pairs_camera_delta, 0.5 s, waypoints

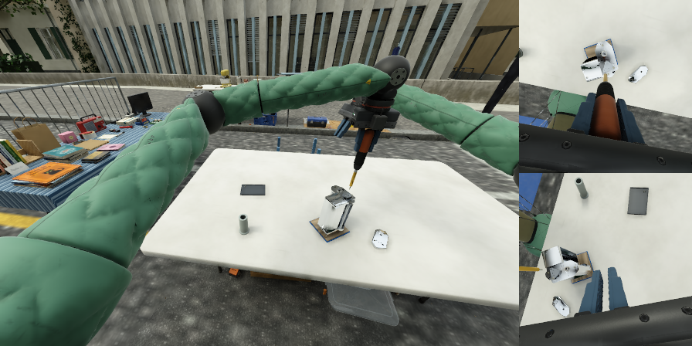R 343 -168 749, -44 81 39, -29 -54 79, 10. L 342 -83 570, 3 83 56, 99 5 -12, 29. Base. Camera 678, -1 -83 -56

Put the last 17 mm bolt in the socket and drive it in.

R: position x=-1 y=+0 z=+1 rotation rx=+0.1 ry=+0.3 rz=-0.2 grip=+1 | L: position x=+2 y=+17 z=+10 grip=-29 | base forward=+0 left=+0 turn_left=+0.0
